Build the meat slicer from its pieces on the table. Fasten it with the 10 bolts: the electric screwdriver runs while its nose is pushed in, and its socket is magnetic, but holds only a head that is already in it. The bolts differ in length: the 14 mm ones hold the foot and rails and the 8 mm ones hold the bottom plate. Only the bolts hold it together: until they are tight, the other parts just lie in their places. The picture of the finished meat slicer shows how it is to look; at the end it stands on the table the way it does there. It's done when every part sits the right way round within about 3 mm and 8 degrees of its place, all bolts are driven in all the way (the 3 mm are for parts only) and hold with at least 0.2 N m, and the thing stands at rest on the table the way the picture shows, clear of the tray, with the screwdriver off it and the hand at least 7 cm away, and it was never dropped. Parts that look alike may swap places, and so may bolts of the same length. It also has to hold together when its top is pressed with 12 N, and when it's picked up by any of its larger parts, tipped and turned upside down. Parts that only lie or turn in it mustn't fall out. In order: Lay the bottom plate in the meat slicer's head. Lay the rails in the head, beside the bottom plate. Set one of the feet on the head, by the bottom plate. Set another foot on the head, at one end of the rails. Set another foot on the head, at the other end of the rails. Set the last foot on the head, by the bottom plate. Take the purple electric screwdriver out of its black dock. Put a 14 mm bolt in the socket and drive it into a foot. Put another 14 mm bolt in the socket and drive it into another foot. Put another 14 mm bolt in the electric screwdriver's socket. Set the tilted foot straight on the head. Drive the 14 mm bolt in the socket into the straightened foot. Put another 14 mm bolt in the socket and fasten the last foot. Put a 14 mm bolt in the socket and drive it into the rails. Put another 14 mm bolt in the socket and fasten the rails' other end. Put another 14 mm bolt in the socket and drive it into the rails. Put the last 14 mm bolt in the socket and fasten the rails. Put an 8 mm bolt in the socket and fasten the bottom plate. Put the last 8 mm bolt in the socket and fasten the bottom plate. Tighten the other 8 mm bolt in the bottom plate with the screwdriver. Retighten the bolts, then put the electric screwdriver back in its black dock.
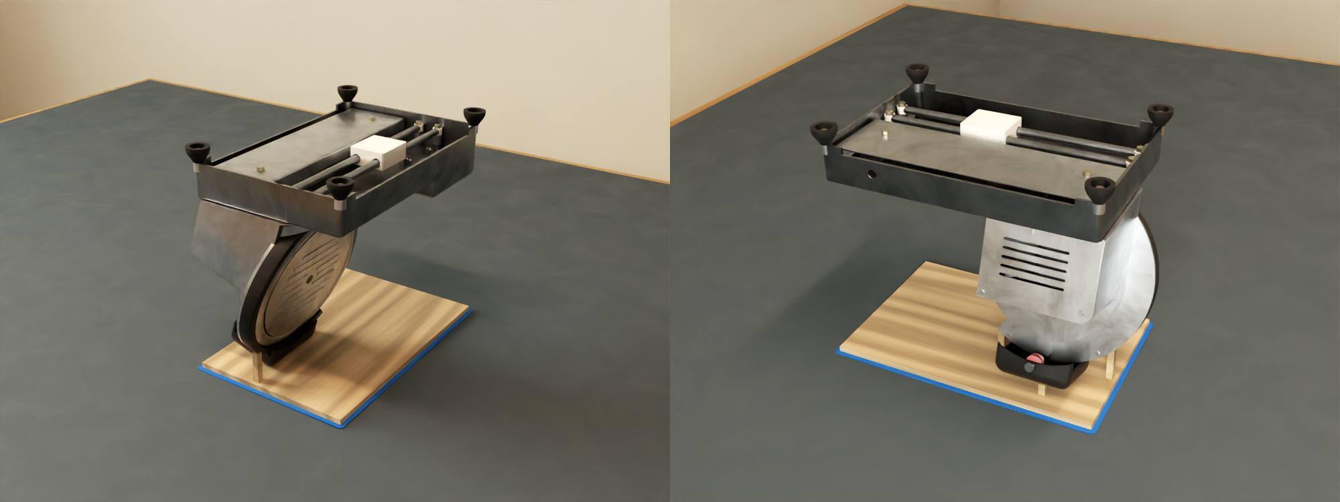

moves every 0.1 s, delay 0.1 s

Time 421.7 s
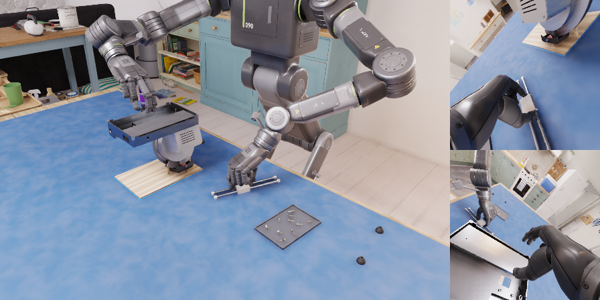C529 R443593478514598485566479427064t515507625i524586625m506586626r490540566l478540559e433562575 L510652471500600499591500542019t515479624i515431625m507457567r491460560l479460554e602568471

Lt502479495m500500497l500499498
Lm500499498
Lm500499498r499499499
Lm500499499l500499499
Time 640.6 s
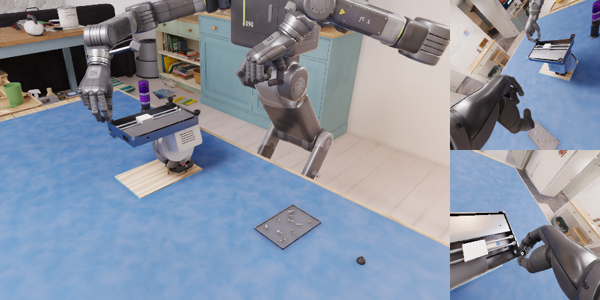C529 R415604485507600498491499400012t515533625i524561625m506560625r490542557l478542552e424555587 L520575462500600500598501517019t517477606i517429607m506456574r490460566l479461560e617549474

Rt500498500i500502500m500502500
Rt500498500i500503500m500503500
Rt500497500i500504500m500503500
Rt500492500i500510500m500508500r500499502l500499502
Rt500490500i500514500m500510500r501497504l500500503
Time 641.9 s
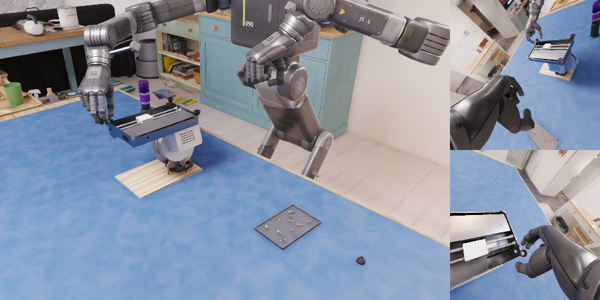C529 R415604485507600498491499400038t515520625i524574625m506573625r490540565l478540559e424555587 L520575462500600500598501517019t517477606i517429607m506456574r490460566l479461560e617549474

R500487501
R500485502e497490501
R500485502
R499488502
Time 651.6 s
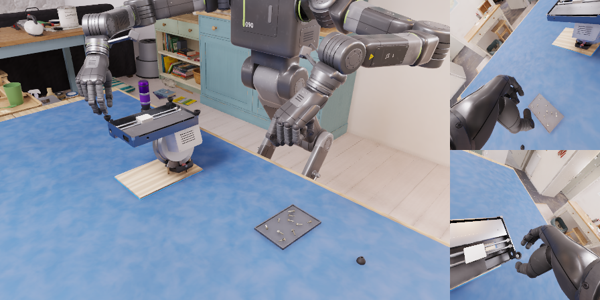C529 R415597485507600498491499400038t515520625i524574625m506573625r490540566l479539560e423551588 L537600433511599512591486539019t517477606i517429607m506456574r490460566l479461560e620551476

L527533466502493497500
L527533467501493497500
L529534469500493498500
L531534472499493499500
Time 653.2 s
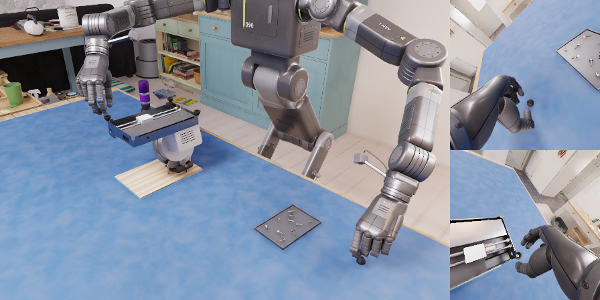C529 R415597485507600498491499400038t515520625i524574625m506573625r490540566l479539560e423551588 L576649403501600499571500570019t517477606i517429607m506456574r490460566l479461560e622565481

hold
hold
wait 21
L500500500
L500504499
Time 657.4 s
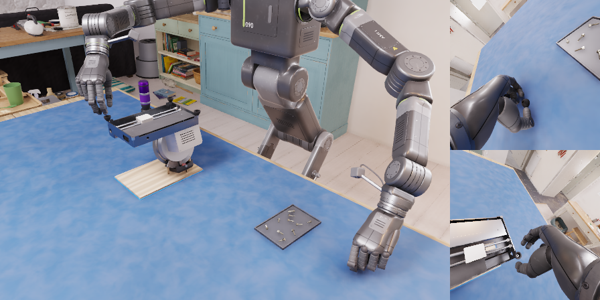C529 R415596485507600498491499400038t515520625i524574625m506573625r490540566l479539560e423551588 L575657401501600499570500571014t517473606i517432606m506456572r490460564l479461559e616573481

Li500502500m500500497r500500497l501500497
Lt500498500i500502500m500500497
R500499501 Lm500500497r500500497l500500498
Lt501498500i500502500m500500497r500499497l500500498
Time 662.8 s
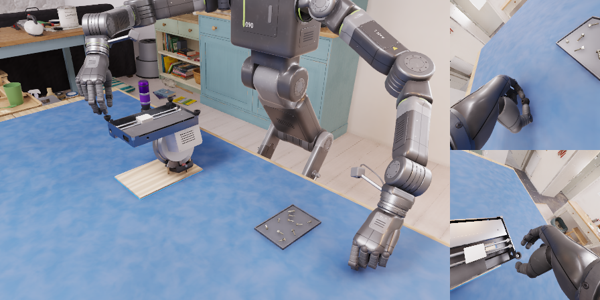C529 R415596485507600498491499400038t515520625i524574625m506573625r490540566l479539560e423551588 L575657401501600499570500571006t518467606i518438607m506455563r490458557l478459552e616573481

R502496502499501498500 L500492502
R502494502498501497500t500501500 L498484502501500500500
R503492502498501496500 L495477502502498501500i501504498
R503491501497501495500 L488472506505496502500
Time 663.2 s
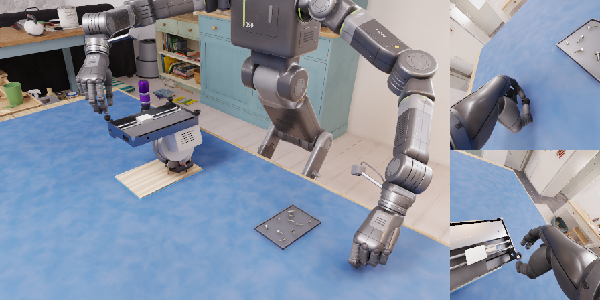C529 R416595485509600497490498400036t515521624i524573625m506572625r490540566l479539560e422551588 L575655401501600500571500571006t518467606i518438607m506455563r490458557l478459552e617571481

R504490501497501494500 L481469511509494503500
R504490501497501494500 L472467516514492504500
R504490501497501494500 L465466519518489506500t500496498
R504490501497501494500 L461468522520488507500
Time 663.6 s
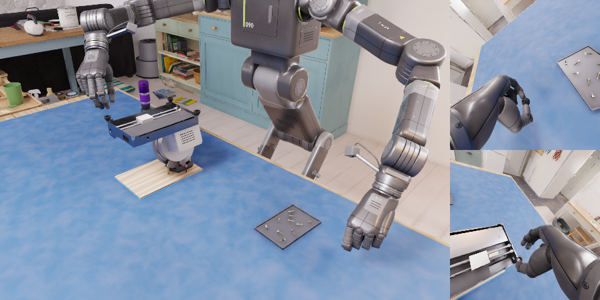C529 R417592485516598493489495401036t515522624i524573625m506572625r490540566l479539560e422551590 L568643405497599511565494576006t518467606i518438607m506455563r490458557l478459552e620563479

R505490501496501494500 L459468523521488507500
R506488501496501493500 L458468525521488507500
R506488501496501493500 L457468526521488508500
R506487501496501492500 L458469526521489508500e489499493
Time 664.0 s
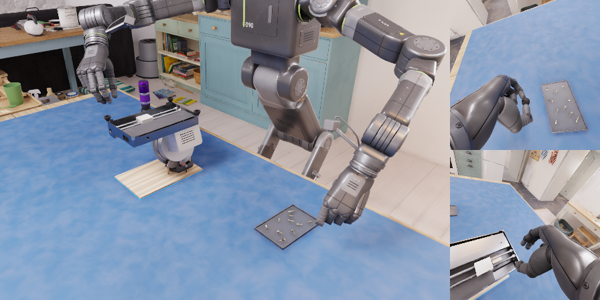C529 R420588485525596488487491401036t515522624i524573625m506572625r490540566l479539560e421552591 L551631414484592536553477582006t518467606i518438607m506455563r490458557l478459552e617561477

R506487500496501491500 L457470526521489509500
R506486500495502491500 L457470526521490509500
R506485500495502491500 L457472526521490509500
R506485500495502491500 L457473526521491509500
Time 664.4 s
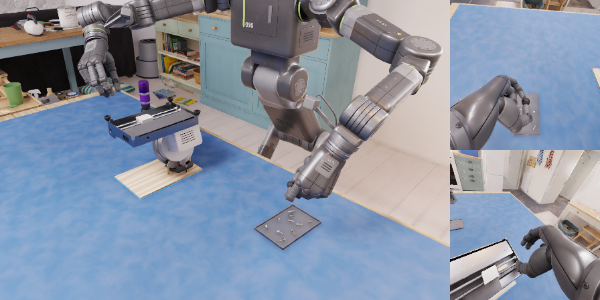C529 R422583484535592482484487402036t515522624i524573625m506572625r490540566l479539560e421553592 L533618425467576557544459580005t518467606i518438607m506455563r490458557l478459552e613561474

R506485500495501490500 L457473527521491509500
R507486500495501490500 L456473528521491509500
R507486501495501490500 L457474528521492508500
R507486501495502491500 L456475528521492508500
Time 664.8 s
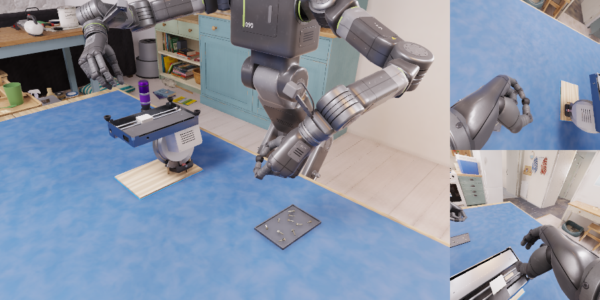C529 R425577483546585475480483404036t515522624i524573625m506572625r490540566l479539560e421555594 L515607435451552570540442571005t518467606i518438607m506455563r490458557l478459552e608565473

R507485501495502491500e499502504 L455474528522492509500e483509497
R508485500495502490500 L455474528522493509500
R508485500495502490500 L456475528522493509500
R508485500495501490500 L457475529522493508500
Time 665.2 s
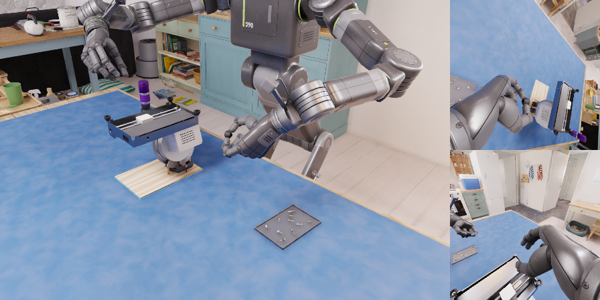C529 R428571483556577469475480405036t515522624i524573625m506572625r490540566l479539560e420557596 L497596446439524575541428556005t518467606i518438607m506455563r490458557l478459552e601568472

R508484500494501490500 L457473529523492508500
R508484501494502489500 L456472528524493508500
R508486501495502490500 L456472529524493508500
R508485500495502490500 L456471530525492507500e477512501
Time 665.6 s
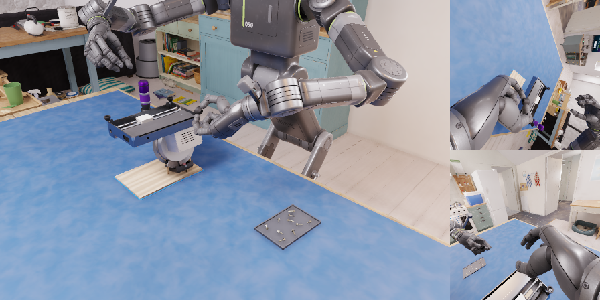C529 R432565482566565462470477408036t515522624i524573625m506572625r490540566l479539560e421560597 L479585457430493571545418535005t518467606i518438607m506455563r490458557l478459552e593574472

R509486499495501490500 L458472530525492507500
R510487499495501490500 L462474527523493506500
R512490498496501492500 L468478523519494505500
R514496496497501494500 L475482518515495504500
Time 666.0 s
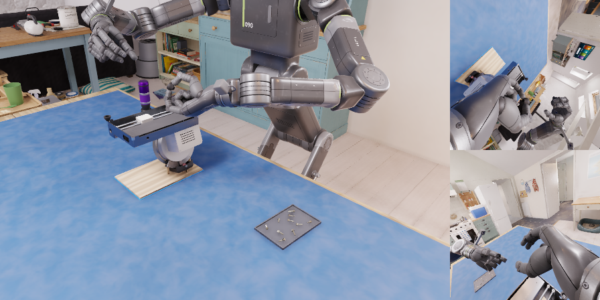C529 R435560481573553457465475410036t515522624i524573625m506572625r490540566l479539560e421562598 L462573467426464556550414512005t518467606i518438607m506455563r490458557l478459552e584579472

R517502493498501497500 L483488512510497503500
R518507491e503503495 L492494506505498502500
R519510491
R517509492 L501499501500500500500
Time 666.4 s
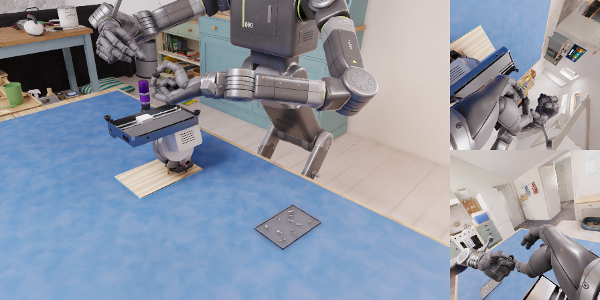C529 R441560478575548455462475411036t515522624i524573625m506572625r490540566l479539560e422565597 L454568471425453546554416501005t518467606i518438607m506455563r490458557l478459552e579581473

R515508493
R511506495
R506504497
hold
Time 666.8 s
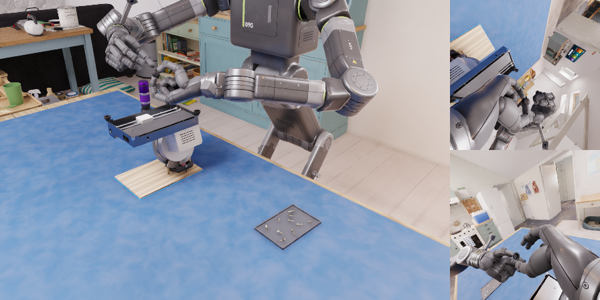C529 R447564475575548455462475411036t515522624i524573625m506572625r490540566l479539560e424566594 L454568471425452546554416501005t518467606i518438607m506455563r490458557l478459552e579581473

R501499501
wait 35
R501499501
R502500501
R504502500
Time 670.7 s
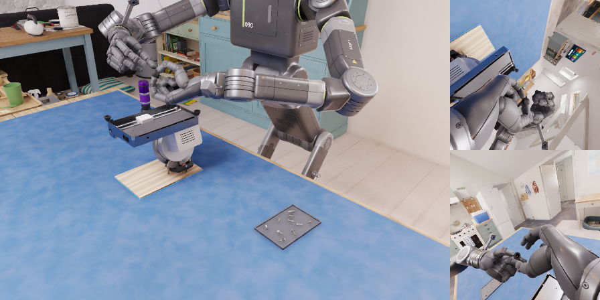C529 R448564474575548454462475411036t515522624i524573625m506572625r490540566l479539560e424566594 L454568471425452546554416501005t518467606i518438607m506455563r490458557l478459552e579581473

R507503498
R509504497500499500500
R509504497
R508504497
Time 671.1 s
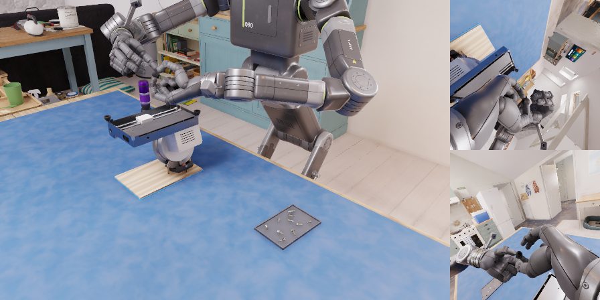C529 R450566473575548455462475411036t515522624i524573625m506572625r490540566l479539560e425567593 L454568471425452546554416501005t518467606i518438607m506455563r490458557l478459552e579581473

R506503498
R505502499
R503500500
R502499500
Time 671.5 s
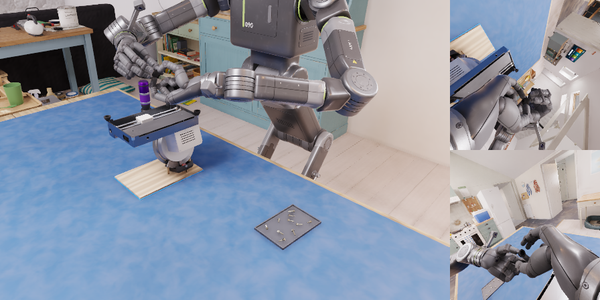C529 R453568472575548455463475411036t515522624i524573625m506572625r490540566l479539560e426568592 L454568471425452546554416501005t518467606i518438607m506455563r490458557l478459552e579581473

R501499501
hold
Rt500501500
Rt500505500i500496500m500496500
hold
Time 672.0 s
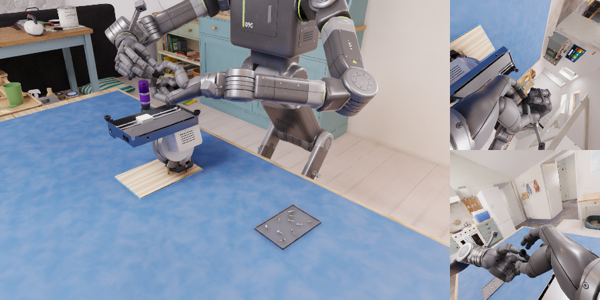C529 R453568472575548455463475411036t515522624i524573625m506572625r490540566l479539560e426568591 L454568471425452546554416501005t518467606i518438607m506455563r490458557l478459552e579581473

Rt500505500i500496500m500495500
Rt500504500i500496500m500496500
Rt500504500i500496500m500496500
Rt500504500i500496500m500495500
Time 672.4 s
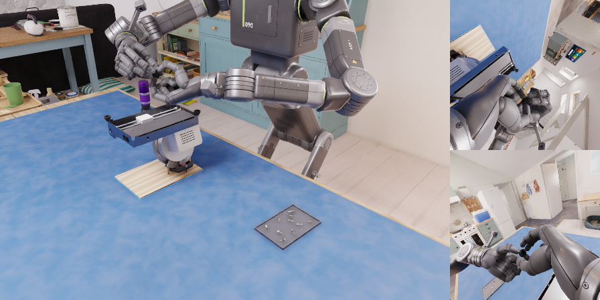C529 R453568472575548455463475411025t515528624i524568625m506567625r490540566l479539560e426568591 L454568471425452546554416501005t518467606i518438607m506455563r490458557l478459552e579581473

Rt500504500i500496500m500495500
Rt499504500i500496500m500495500
Rt499504500i500496500m500501500
Rt499500500i500496500
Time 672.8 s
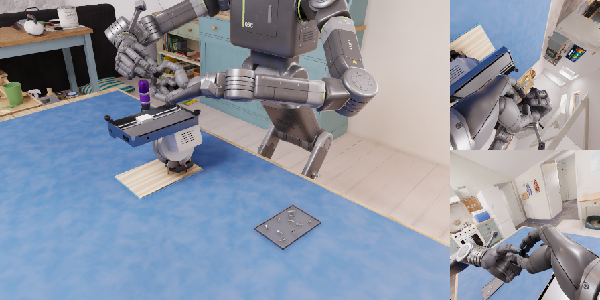C529 R453568472575548455463475411015t515532625i524563625m506562626r490540566l479539560e426568591 L454568471425452546554416501005t518467606i518438607m506455563r490458557l478459552e579581473

Rt500502499i500500499m500497499
Rt501507498i499498499m500494499r500500498l500500499
Rt501509497i499497499m500494498r500500497l500500497
Rl501500497
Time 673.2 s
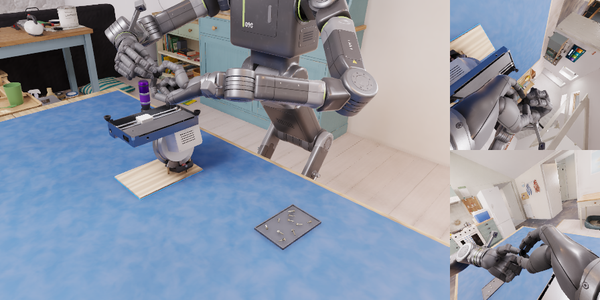C529 R453568472575548455463475411014t515533624i524562625m507562626r490540566l479539559e426568591 L454568471425452546554416501005t517467606i518438607m506455563r490458557l478459552e579581473

Rt501507498r500500497
Rr500500497l501501498 Lt501496498
Rl500500498
Rr500500497l500500498
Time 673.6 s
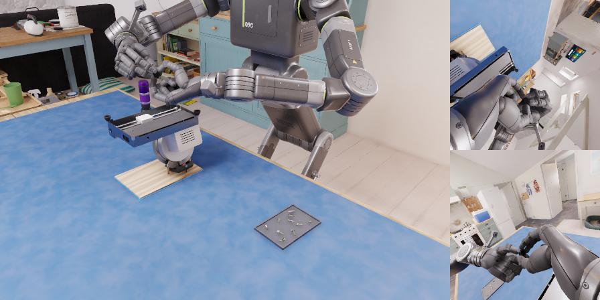C529 R453568472575548455463475411013t515534624i523562625m507562625r490540562l479539556e426568591 L454568471425452546554416501005t518467606i518438607m506455563r490458557l478459552e579581473

Rl500500498
Rt500507498r500501497l500501498
Rl500501498
hold
Rr500501499l500501499
hold
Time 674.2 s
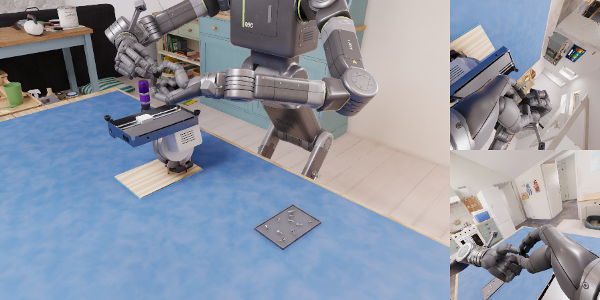C529 R453568472575548455463475411013t515534624i523562625m507562625r490542557l478541552e426568591 L454568471425452546554416501005t518467606i518438607m506455563r490458557l478459552e579581473

Rr499502499
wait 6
Lt500498499i500502499
Lt500499500i500501500
Lt500501500i500499500
Lt500502500i500498500
Lt500503500i500497500
Lt500503500i500497500
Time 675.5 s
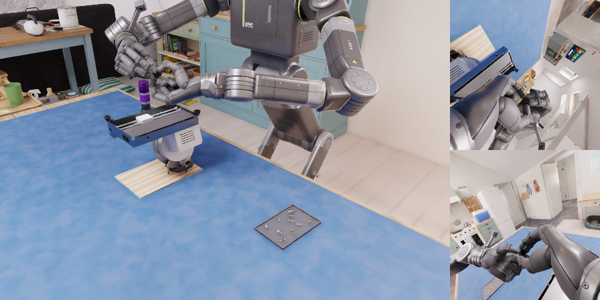C529 R453568472575548455463475411013t515534624i523562625m507562625r490542557l478541552e426568591 L454568471425452546554416501007t518468606i518437607m506455563r490458557l478459552e579581473

Lt499507501i499494500m500501504r500500502l500501502
Lm500500506r501503504l501503503
Li499496500m500500506r500502506l500502505
Rt500506499 Lt500502499m500500506r500500504
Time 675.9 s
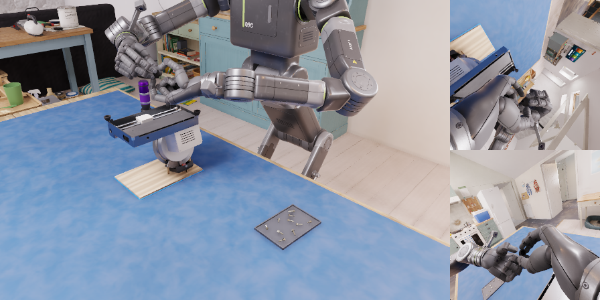C529 R453568472575548455463475411013t515534624i523562625m507562625r490542557l478541552e426568591 L454568471425452546554416501016t517475607i517431607m506456567r490459559l478460553e579581473

Lt500501499m500501505r500501503l500500502
Lr500500502l501500502
Rt500507498 Lm500500502r500500502
Lr500500502l501500502
